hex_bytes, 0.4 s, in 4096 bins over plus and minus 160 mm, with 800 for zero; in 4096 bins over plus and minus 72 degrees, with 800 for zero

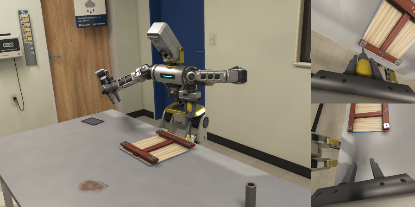R -284 566 2000, 45 82 -36, -63 0 -78, 40. L 161 560 1669, -1 100 -1, -80 0 59, 34. Base. Camera 1529, -1 29 96, 100 5 0

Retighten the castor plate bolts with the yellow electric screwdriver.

800800800800800800A3C6DBBB57E18027FB6E5FFE800800800
